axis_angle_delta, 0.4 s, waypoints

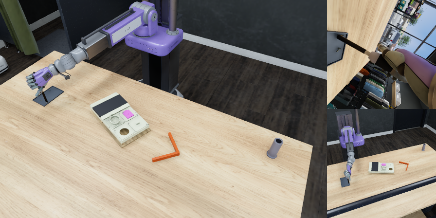R 830 -215 142, 33 -90 -30, 93 36 -5, 0, tips 65 96 79, 21 44 86, 5 36 82, -11 35 78, -27 40 74. Base. Camera 1409 914 1021, -62 -34 -71, -49 87 1

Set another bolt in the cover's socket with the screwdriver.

position: -8.8 -1.0 0.0; rotation: -0.03 0.01 -1.00 25.7; thumb: -0.1 0.0 0.1; index: 0.0 -0.2 -0.5; middle: 0.0 -0.1 -0.6; ring: 0.0 0.0 -0.4; little: 0.0 0.0 -0.2
base: 0.0 0.0 0.0
